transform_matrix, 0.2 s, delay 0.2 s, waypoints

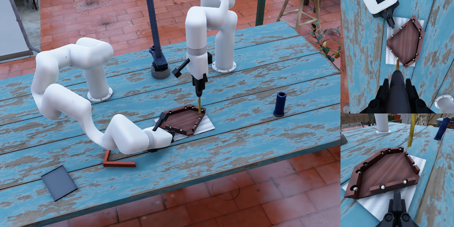R 480 -81 31, -47 71 -52, 83 56 0, 0. L 424 70 226, 1 1 -100, -98 -17 -1, 33. Camera 1536 -289 1113, -73 15 -67, 27 96 -7
right matrix: -0.291 0.831 -0.474 0.480 0.427 0.556 0.713 -0.081 0.856 0.005 -0.517 0.031; gripper: 0.000
left matrix: 0.173 -0.985 0.012 0.424 -0.985 -0.173 0.013 0.070 -0.011 -0.014 -1.000 0.226; gripper: 0.033

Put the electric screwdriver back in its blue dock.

right matrix: -0.290 0.832 -0.472 0.480 0.441 0.554 0.706 -0.081 0.850 -0.003 -0.527 0.041; gripper: 0.015
left matrix: 0.173 -0.985 0.007 0.430 -0.985 -0.173 0.011 0.130 -0.009 -0.009 -1.000 0.266; gripper: 0.000
